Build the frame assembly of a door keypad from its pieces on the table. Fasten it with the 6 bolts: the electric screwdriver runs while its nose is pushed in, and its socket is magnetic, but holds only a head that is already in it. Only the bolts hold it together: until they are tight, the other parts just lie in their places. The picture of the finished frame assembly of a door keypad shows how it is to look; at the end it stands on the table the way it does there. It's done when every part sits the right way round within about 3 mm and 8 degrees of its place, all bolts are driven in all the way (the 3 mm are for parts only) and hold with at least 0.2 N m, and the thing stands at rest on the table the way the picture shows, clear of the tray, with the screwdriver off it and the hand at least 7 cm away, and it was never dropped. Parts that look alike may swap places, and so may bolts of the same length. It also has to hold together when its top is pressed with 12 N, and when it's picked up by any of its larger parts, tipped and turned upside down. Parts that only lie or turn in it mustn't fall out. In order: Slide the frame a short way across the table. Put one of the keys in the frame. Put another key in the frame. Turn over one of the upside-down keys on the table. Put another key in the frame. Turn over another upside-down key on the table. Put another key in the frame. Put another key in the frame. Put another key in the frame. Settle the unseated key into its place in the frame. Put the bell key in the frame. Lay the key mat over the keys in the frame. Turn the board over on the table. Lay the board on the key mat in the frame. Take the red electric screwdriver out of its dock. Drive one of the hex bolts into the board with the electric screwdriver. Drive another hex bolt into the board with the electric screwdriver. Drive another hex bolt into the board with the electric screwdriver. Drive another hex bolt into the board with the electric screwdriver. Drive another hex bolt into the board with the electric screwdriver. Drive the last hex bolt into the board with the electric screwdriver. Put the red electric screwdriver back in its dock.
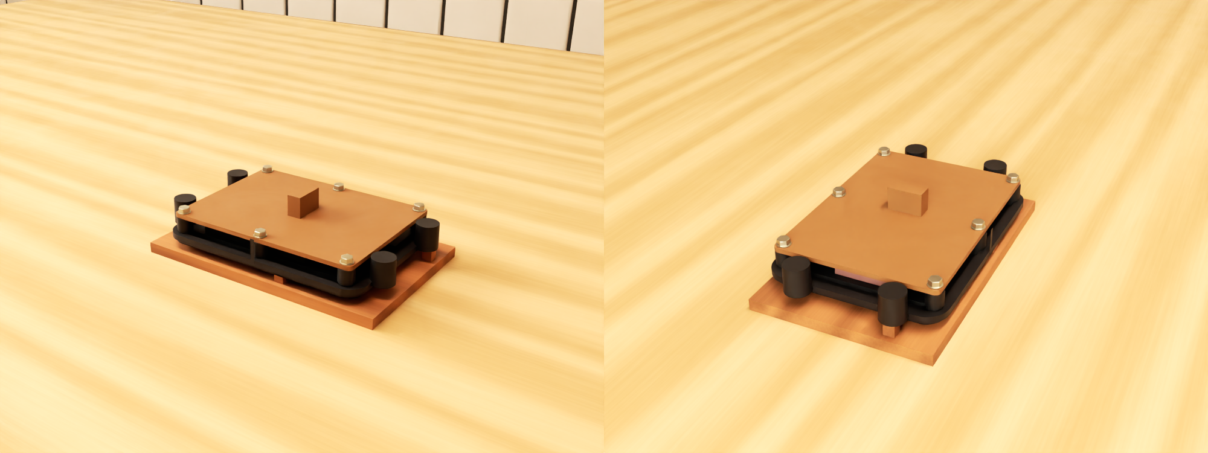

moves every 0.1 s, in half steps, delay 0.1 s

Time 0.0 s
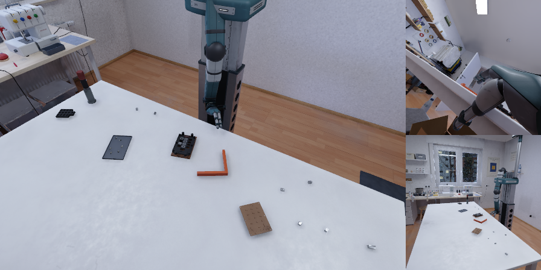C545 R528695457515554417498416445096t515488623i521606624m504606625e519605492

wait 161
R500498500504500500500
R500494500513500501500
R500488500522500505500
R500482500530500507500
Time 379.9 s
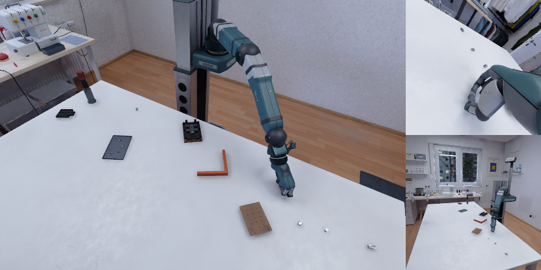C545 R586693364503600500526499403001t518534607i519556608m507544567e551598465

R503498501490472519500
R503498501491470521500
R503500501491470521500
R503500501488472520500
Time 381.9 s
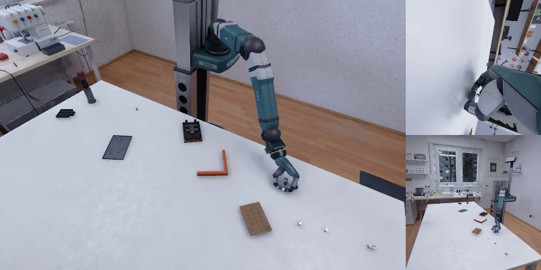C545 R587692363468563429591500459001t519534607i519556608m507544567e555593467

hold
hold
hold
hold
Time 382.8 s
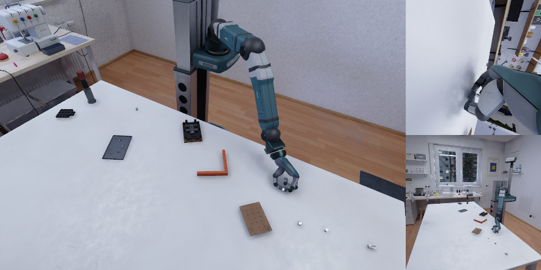C545 R586692363468563429591500459001t518534607i519556608m507544566e555593467

Rt500494501i499507500
Rt500494501i499509500m500500504
Rt499498499i499506500m500500506
hold
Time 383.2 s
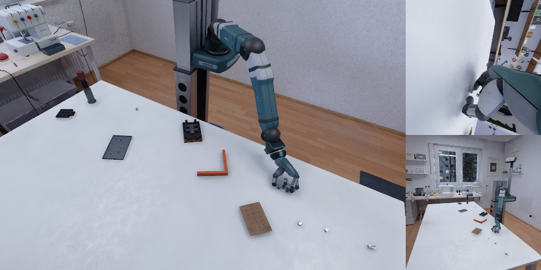C545 R586692363468563429591500459011t518527608i518564608m507544569e555593467

Rm499500504
hold
hold
Rm500500501
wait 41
R500494500
R498478501
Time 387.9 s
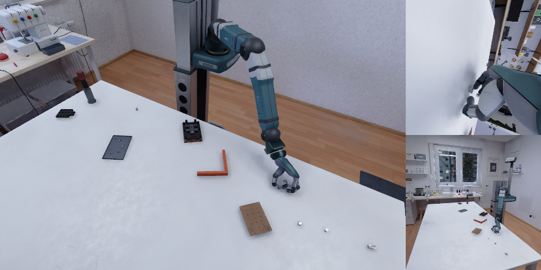C545 R586692362468563429591500459012t518528606i518566608m506543574e555593467

R496468506503502497500t500499500i500501500
R493468514507508491500
R485478523511512485500
R478488530514516481500
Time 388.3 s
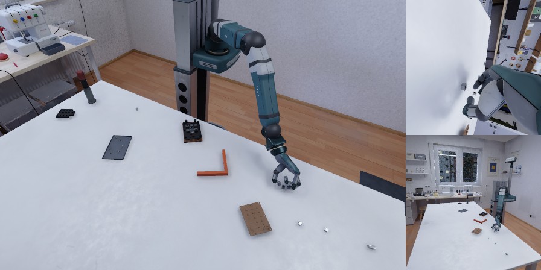C545 R586687364468566431590498456013t518527606i518567608m506543574e555586468

R475494534518520480500
R473496536519522477500
R474498538517522478500
R476498537517522478500
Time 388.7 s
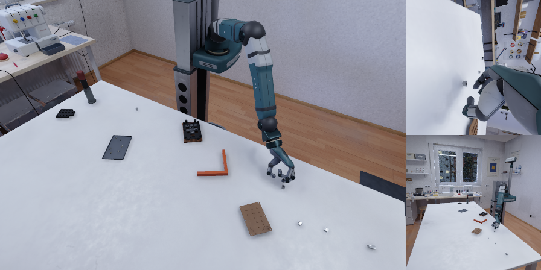C545 R581685372471578445582490443013t518527606i518567608m506543574e552578469

R476498537517522478500
R474500538518522480500
R473500536518524480500
R473502536515524479500
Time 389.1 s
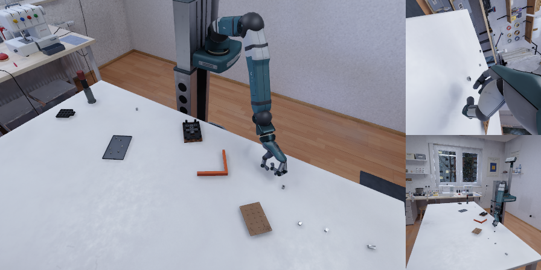C545 R576686381477588460569486429013t518527606i518567608m506543574e550571471

R473502536515524479500
R476502537516524481500
R476500537516524481500
R477500539516526481500
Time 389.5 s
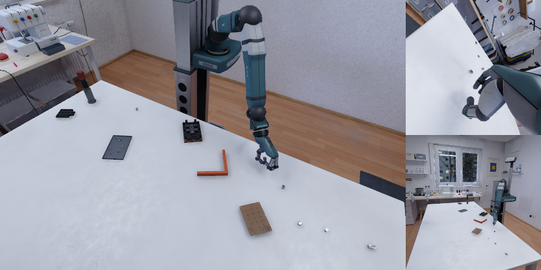C545 R571686390485595474552485416013t518527606i518567608m506543574e547566473

R478500537516526481500
R478500537516526481500
R478500537514526481500
R479502539514526481500
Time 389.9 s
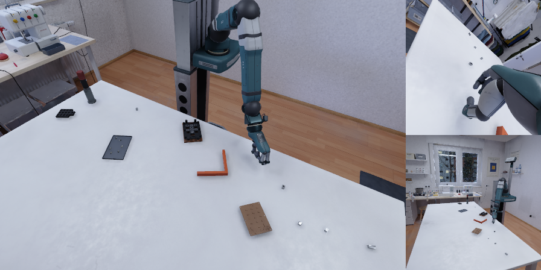C545 R566686399496599487533489406013t518527606i518567608m506543574e545561475

R481502538513526484500
R482502537513524484500
R484498530512522487500
R486498525509516490500
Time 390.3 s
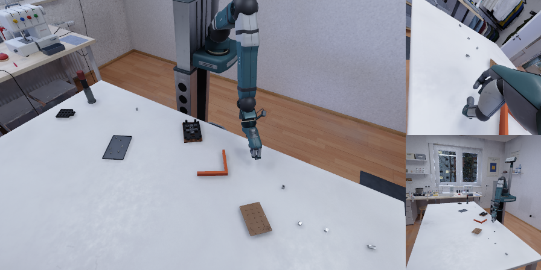C545 R563687408508600497513496401013t518527606i518567608m506543574e543557476

R491500516506510493500
R496500506
hold
R500500500500500500500
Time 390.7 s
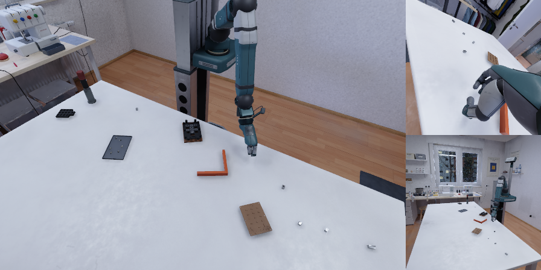C545 R561687411513599500504500400013t518527606i518567608m506543574e541555477

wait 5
B502500500
B508500500
R500500500 B517500500
B526500500
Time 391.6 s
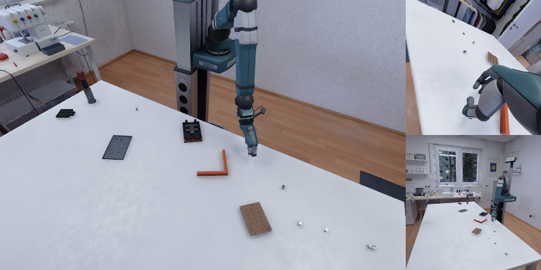C545 R562686411513599500504500400013t518527606i518567608m506543574e543556477

B535500500
B543500500
B549500500
B555500500
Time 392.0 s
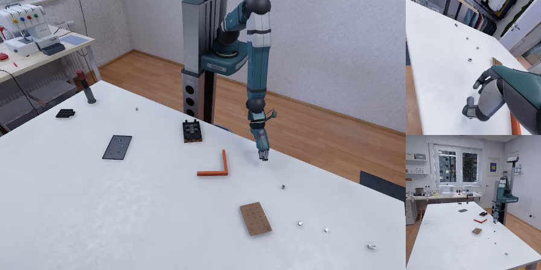C545 R575686404513599500504500400013t518527606i518567608m506543574e555555469

B560500500
B565500500
B567500500
B569500501
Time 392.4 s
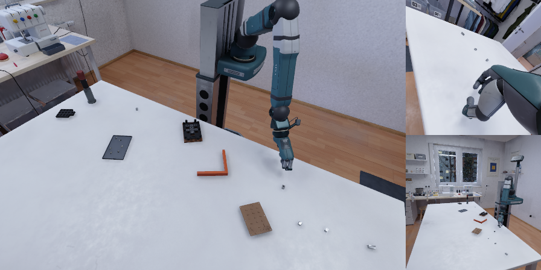C545 R597687391513599500504500400013t518527606i518567608m506543574e578555457

B569500501
B569500500
B567500500
B563500500
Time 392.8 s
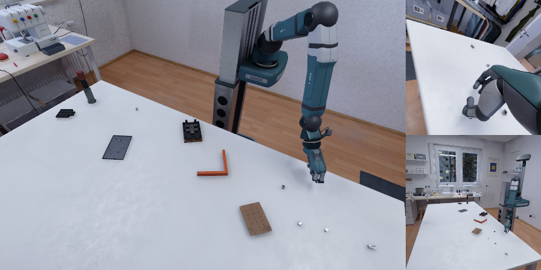C545 R624687376513599500504500400013t518527606i518567608m506543574e604555442

B558500500
B553500500
B548500500
B540500500
